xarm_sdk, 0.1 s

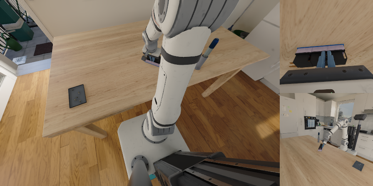R 493 -163 812, 24 -28 -93, 75 66 0, 6. Base. Camera -13 126 1294, 48 -18 -86, -35 -94 0
arm.set_servo_cartesian([493.4, -162.8, 811.7, -179.9, 21.7, 131.3])
arm.set_gripper_position(47)
base.move(0.0, 0.0, 0.0)

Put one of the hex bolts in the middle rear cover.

arm.set_servo_cartesian([493.5, -162.8, 808.5, -179.9, 21.7, 131.3])
arm.set_gripper_position(43)
